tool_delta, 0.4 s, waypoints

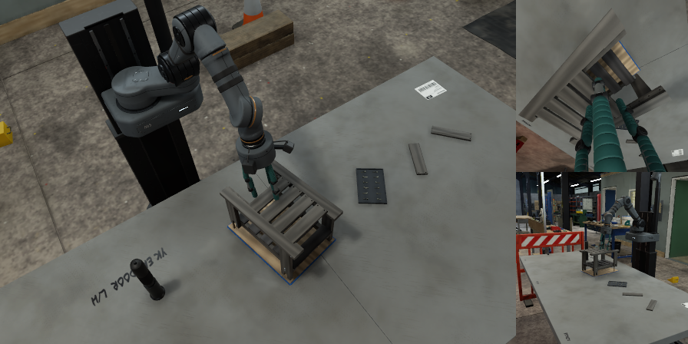R -60 1025 702, 11 99 -11, -68 16 71, 61. Base. Camera 1242, -7 80 60, 100 8 0

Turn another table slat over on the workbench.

R498497485499500481500 B500500500
